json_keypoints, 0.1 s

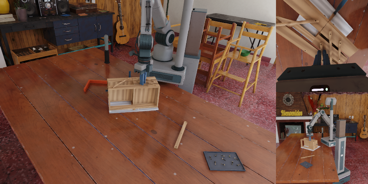R 78 482 164, 0 0 -100, -31 -95 0, 6. Base. Camera -159 1408 679, 23 -82 -52, -95 -30 4
{"arm": {"points": [77.3, 482.0, 284.1, 81.6, 494.3, 164.1, 73.5, 469.3, 164.2]}, "base": [0.0, 0.0, 0.000]}

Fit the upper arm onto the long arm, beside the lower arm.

{"arm": {"points": [77.2, 482.2, 283.0, 83.8, 501.2, 163.0, 71.4, 462.9, 163.0]}}
